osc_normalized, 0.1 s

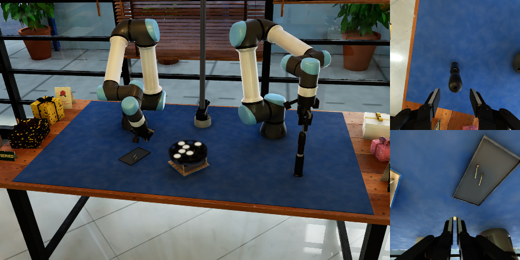R 374 -233 868, -45 4 -89, -9 -100 -1, 6. L 449 542 1036, -1 -1 -100, -97 -26 1, 55. Camera 2000 385 1867, -85 -19 -49, -19 98 -4

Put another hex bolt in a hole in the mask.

[0.013, 0.085, 0.046, -0.012, -0.112, 0.007, 1.00, 0.000, 0.000, 0.000, 0.000, 0.000, 0.000, -0.28]
